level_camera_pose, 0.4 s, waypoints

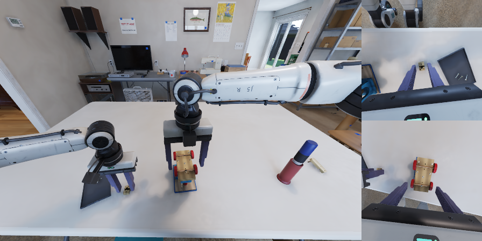R 18 345 266, 0 100 0, 99 0 11, 96. L -211 465 249, 0 100 0, -99 0 -13, 39. Base. Camera 491, 0 54 84, 100 0 0
R504586317500600500599500511096 L447616312500600500401500487039 B500500500

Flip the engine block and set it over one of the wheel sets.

R504583316500600500599500511096 L447619312500600500401500487039
